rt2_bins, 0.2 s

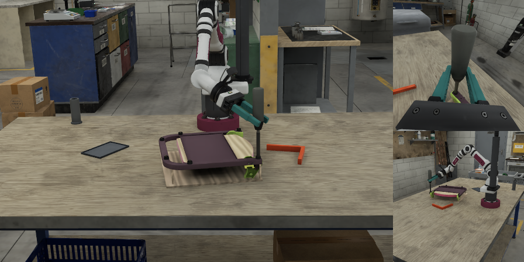R 569 136 188, 54 74 -41, 81 -59 0, 34. Camera 2108 45 635, -95 -6 -29, -5 100 -3

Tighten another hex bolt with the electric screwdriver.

0 128 128 128 128 128 128 255
